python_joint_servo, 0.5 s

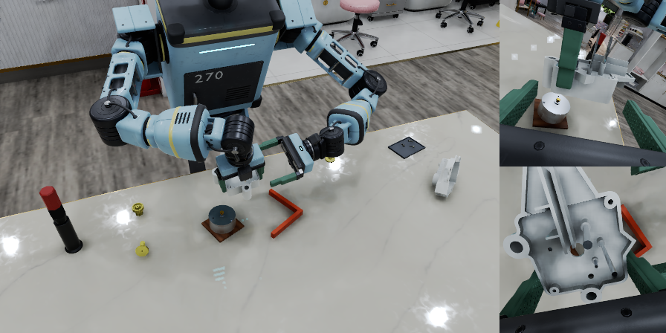R joints 107 23 -83 85 100 -95 61, 492 -72 177, -26 12 -96, -1 99 13, 93. L joints 72 42 -67 104 -43 34 -65, 462 9 183, 2 -99 -13, -96 -5 26, 110. Torso joints 425. Camera 1219 -309 910, -70 25 -67, 34 94 0
right.servo_j([1.870, 0.394, -1.447, 1.478, 1.739, -1.652, 1.067])
right.gripper.move(0.093)
left.servo_j([1.260, 0.734, -1.172, 1.808, -0.759, 0.601, -1.133])
left.gripper.move(0.110)
torso.move(0.425)

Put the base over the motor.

right.servo_j([1.873, 0.432, -1.456, 1.513, 1.728, -1.640, 1.035])
right.gripper.move(0.083)
left.servo_j([1.254, 0.758, -1.156, 1.818, -0.747, 0.619, -1.139])
